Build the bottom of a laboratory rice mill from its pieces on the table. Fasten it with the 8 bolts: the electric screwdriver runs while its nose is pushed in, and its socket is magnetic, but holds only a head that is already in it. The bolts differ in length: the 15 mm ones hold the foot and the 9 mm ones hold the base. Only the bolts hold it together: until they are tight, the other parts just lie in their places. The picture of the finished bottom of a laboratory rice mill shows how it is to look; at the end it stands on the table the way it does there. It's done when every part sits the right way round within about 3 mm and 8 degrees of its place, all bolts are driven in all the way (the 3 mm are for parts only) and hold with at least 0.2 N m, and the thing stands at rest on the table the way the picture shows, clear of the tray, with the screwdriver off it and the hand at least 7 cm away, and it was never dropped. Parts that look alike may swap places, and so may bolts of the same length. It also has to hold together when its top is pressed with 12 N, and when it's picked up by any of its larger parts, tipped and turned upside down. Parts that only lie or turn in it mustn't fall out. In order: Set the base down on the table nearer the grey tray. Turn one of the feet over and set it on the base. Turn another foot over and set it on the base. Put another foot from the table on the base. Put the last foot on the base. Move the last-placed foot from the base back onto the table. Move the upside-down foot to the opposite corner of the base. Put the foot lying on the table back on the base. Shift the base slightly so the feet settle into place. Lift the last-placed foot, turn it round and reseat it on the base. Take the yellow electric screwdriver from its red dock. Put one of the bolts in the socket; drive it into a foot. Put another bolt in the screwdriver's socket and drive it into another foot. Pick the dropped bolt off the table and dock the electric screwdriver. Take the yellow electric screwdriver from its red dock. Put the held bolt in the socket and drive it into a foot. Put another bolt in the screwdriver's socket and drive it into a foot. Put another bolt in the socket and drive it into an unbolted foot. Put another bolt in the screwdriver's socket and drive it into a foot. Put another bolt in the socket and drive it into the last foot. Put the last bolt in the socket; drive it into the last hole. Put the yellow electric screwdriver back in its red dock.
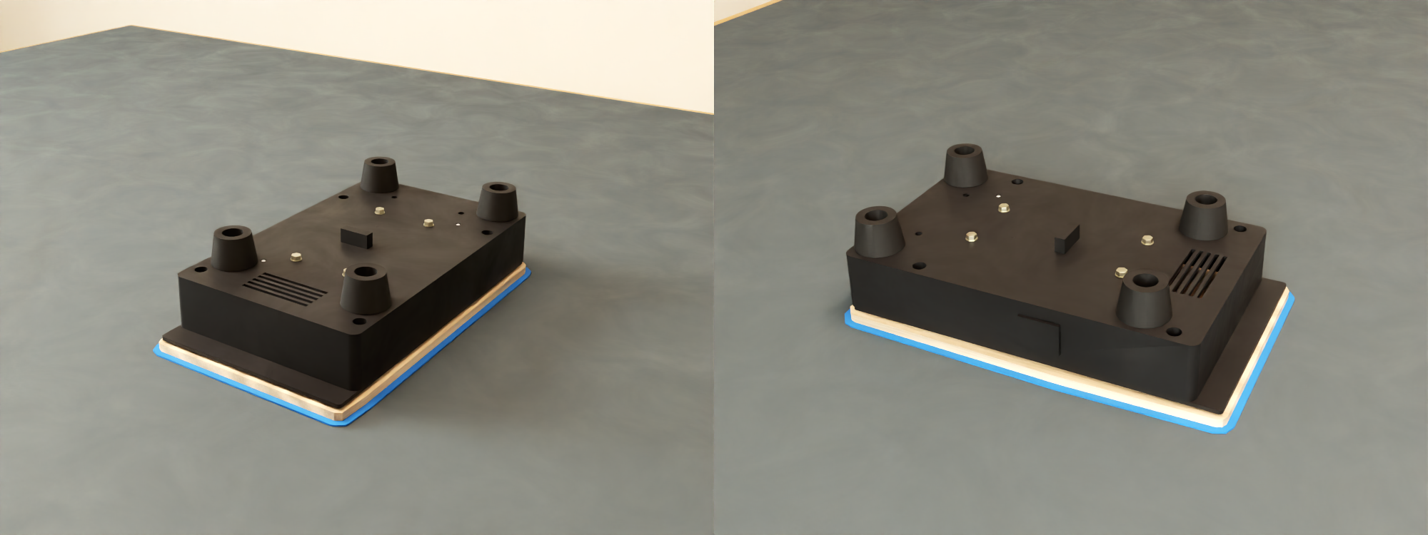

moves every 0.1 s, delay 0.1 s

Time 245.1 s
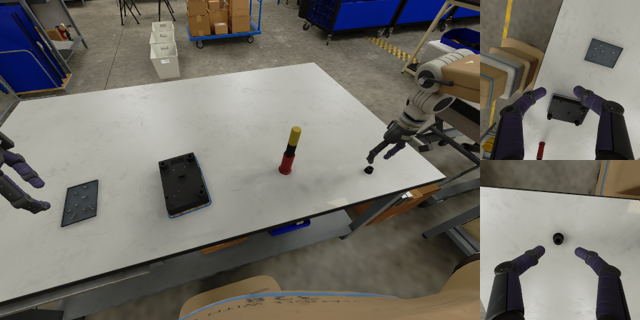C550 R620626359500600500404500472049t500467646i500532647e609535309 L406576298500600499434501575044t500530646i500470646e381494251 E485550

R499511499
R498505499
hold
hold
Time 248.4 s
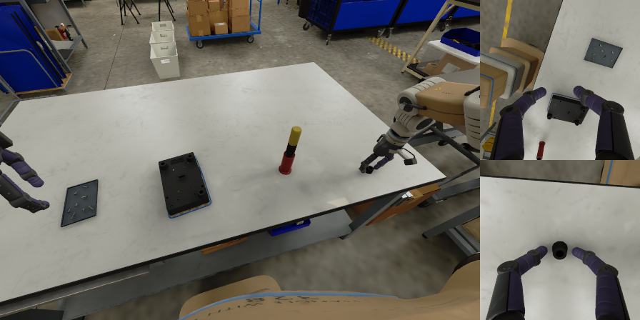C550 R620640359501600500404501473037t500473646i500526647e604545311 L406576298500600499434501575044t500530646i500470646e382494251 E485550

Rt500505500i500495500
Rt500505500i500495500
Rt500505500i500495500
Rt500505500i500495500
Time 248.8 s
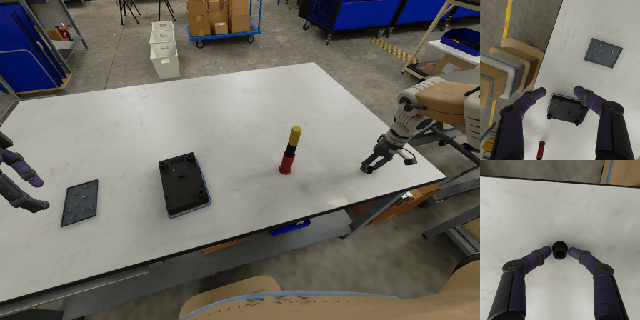C550 R620640359501600500404501473024t500479646i500520647e604545311 L406576298500600499434501575044t500530646i500470646e382494251 E485550

Rt500505500i500495500
Rt500503499i500496499
R499499498t500505497i500491496
Rt500509496i500487494
R499497498
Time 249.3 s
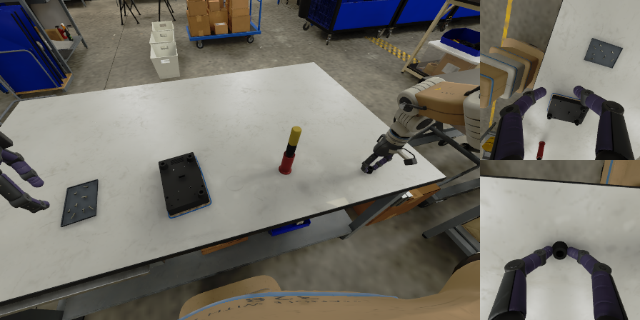C550 R620640359501600500404501473020t500481646i500518646e604545311 L406576298500600499434501575044t500530646i500470646e382494251 E485550

R499495498i500488496
R499492498
R499489498
R499485498
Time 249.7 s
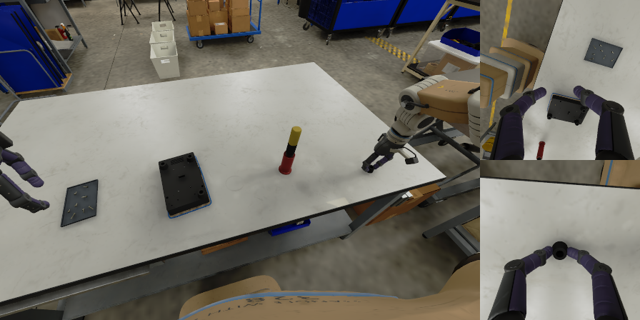C550 R620639359501600500404501473020t500482646i500518646e605544311 L406576298500600499434501575044t500530646i500470646e382494251 E485550

R499482498
R499487498
hold
hold
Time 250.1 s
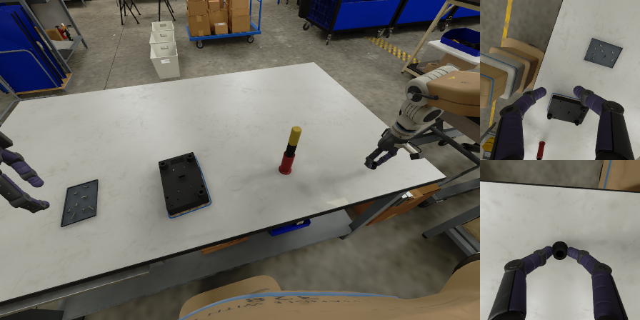C550 R620634359501600500404501473020t500482646i500518646e607540310 L406576298500600499434501575044t500530646i500470646e382494251 E485550

R499498498
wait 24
R499497498
R499494498
R499489498
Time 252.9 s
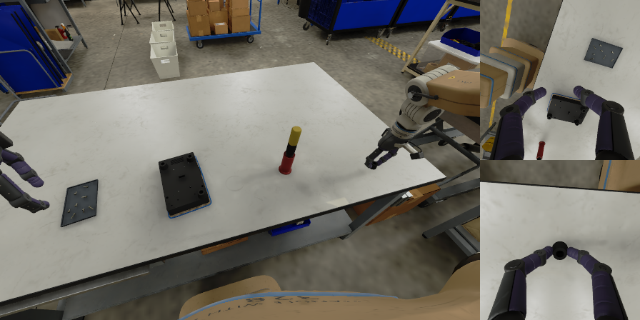C550 R620633359501600500404501473020t500482646i500518646e607540310 L406576298500600499434501575044t500530646i500470646e382494251 E485550

R499481498
R498474498500500501500
R491471495501498504500
R482470492502497508500
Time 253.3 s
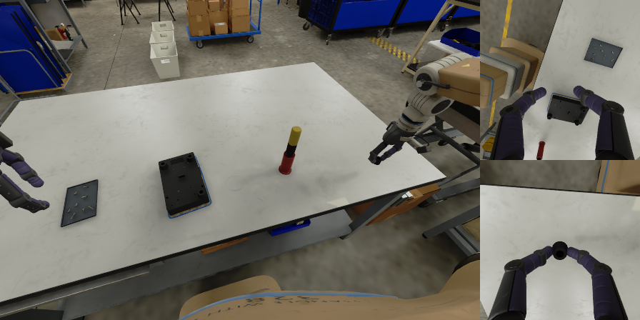C550 R620627359500600500404500473020t500482646i500518646e609536309 L406576298500600499434501575044t500530646i500470646e382494251 E485550

R472471489502495513500
R464473487502493517500
R459473487502492520500
R458474487501492520500
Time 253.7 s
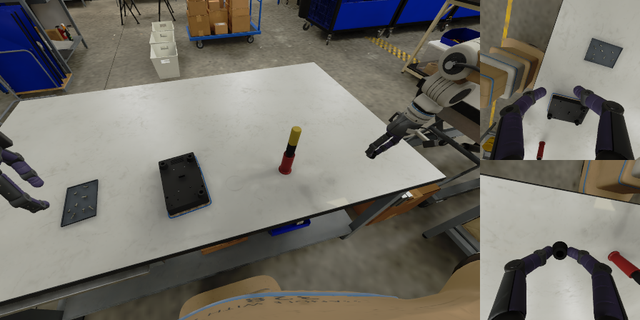C550 R606614356480598504408483464020t500482646i500518646e617531302 L406576298500600499434501575044t500530646i500470646e381494251 E485550

R457474486501491521500
R458476485501491521500
R458475485500491521500
R458473486499491520500
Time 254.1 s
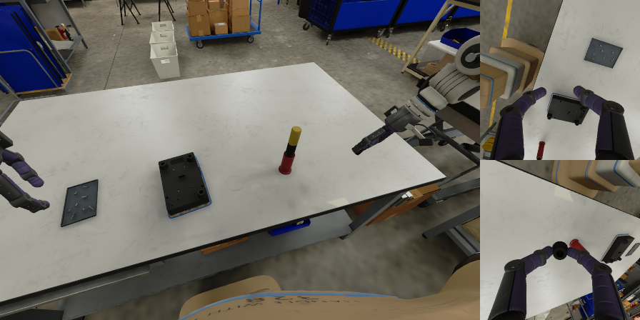C550 R588603351452588502422459452019t500482646i500518646e622531296 L406576298500600499434501575044t500530646i500470646e382494251 E485550

R457473486499490521500
R457474485499489521500e499500501
R457475486499489520500 Le501501502
R457475486499489520500e495503507
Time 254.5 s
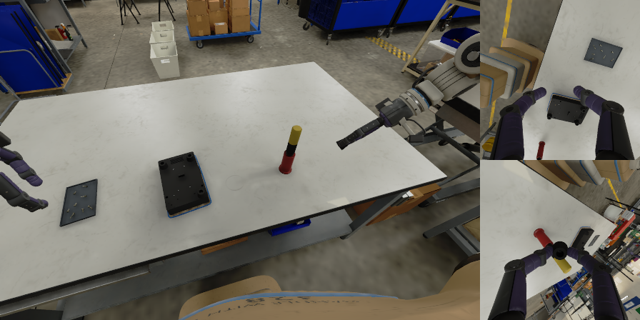C550 R569591345430571492445439443019t500482646i500518646e623529295 L406574298500600499434501575044t500530646i500470646e382492251 E485550

R457475487498489520500
R458476487498488520500
R457474487498488520500
R457475487498488519500
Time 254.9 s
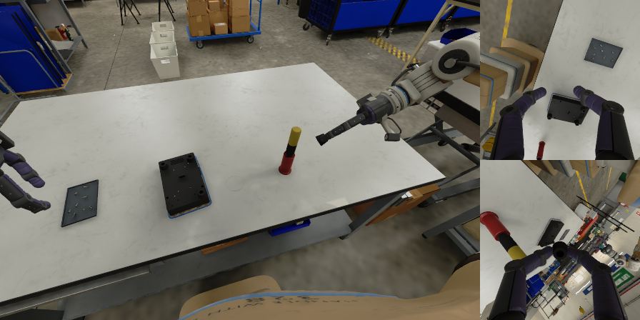C550 R551582340416549477474427437019t500482646i500518646e621533298 L406576298500600499434501575044t500530646i500470646e381494252 E485550

R457475487498487519500
R457474488498486519500
R456475488497486519500
R455475488497486518500
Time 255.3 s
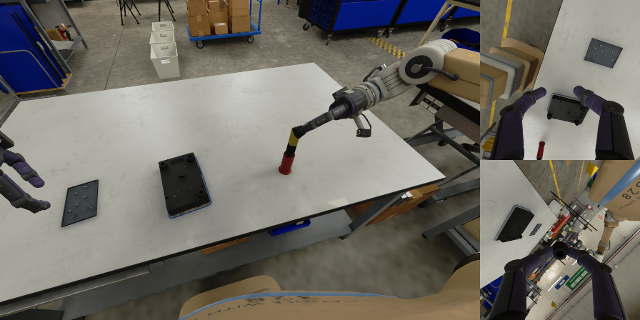C550 R533571335412525459508422438019t500482646i500518646e615537304 L406576298500600499434501575044t500530646i500470646e381494252 E485550

R458476489498487517500
R461477489498488515500
R469481490499491512500
R480487493499494508500
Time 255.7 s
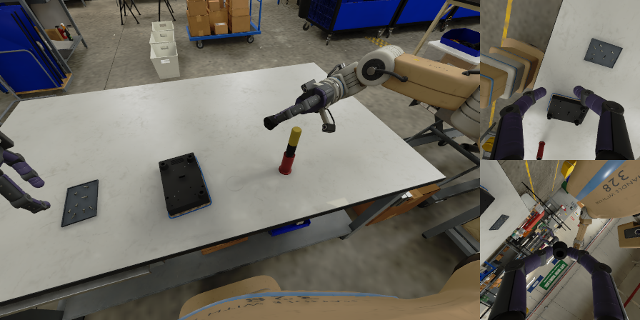C550 R515560330419503442537425444019t500482646i500518646e602542313 L406576298500600499434501575044t500530646i500470646e382494251 E485550

R490493496499497505500
hold
hold
hold
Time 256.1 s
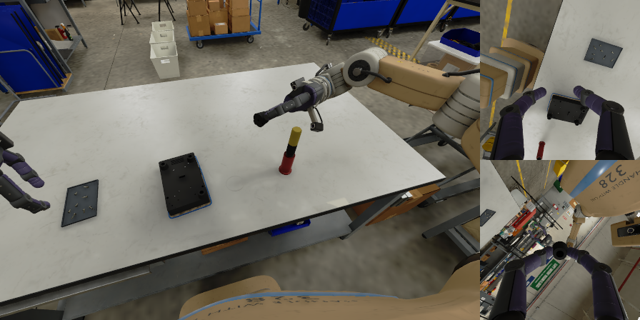C550 R512558329421498438543427447019t500482646i500518646e597544316 L406576298500600499434501575044t500530646i500470646e382494251 E485550

hold
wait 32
R500501498502500498500
R499505500505500495500
R498512501509500490500
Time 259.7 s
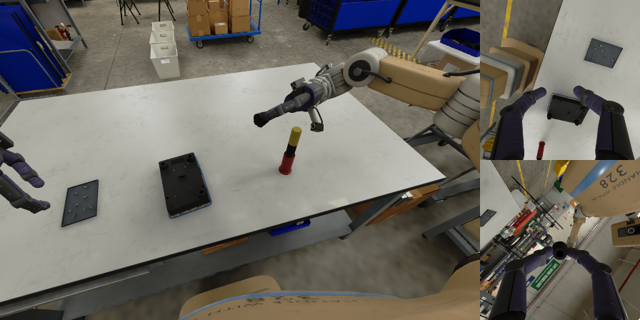C550 R512559329421500439542428446019t500482646i500518646e597544316 L406576298500600499434501575044t500530646i500470646e382494251 E485550

R495520502515499484500
R494526502520499479500
R494528503522499477500
R495530502522499475500
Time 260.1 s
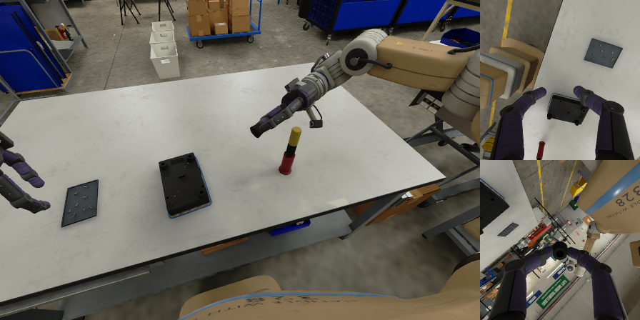C550 R510568331424528441528432432019t500482646i500518646e594532318 L406576298500600499434501575044t500530646i500470646e382494251 E485550

R494531502523499474500
R494531503523499475500
R495530503522499475500
R494530503522498475500
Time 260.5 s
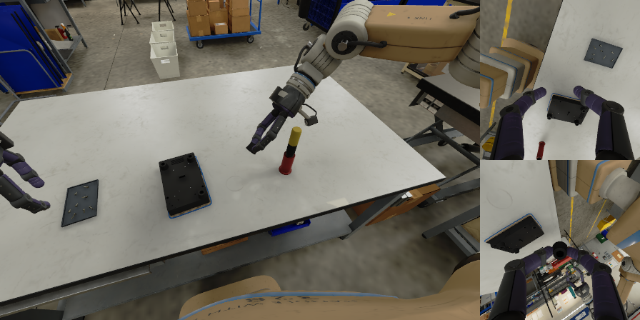C550 R508583333443570456508451413019t500482646i500518646e586520319 L406576298500600499434501575044t500530646i500470646e382494251 E485550

R492530503522498475500
R492531502522498475500e449485499
R493530501521498476500
R495525500517498480500
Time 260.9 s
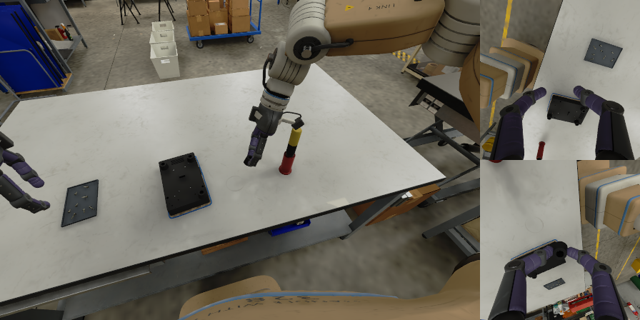C550 R507597336476595481497480402019t500482646i500518646e569512320 L406576298500600499434501575044t500530646i500470646e382494251 E485550

R496518500512499486500
R498511499508500491500
R500505498
R501501498
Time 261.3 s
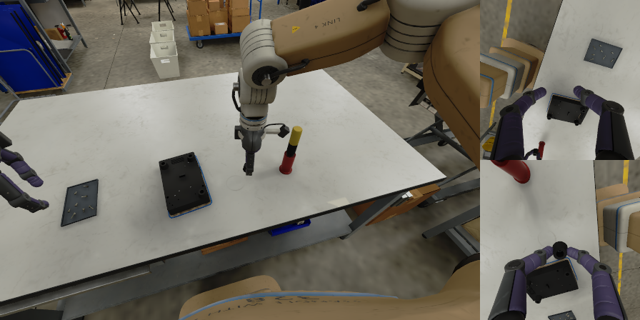C550 R505606337499600500497499400019t500482646i500518646e553511318 L406575298500600499434501575044t500530646i500470646e382493251 E485550

hold
hold
B500501501
B500509505
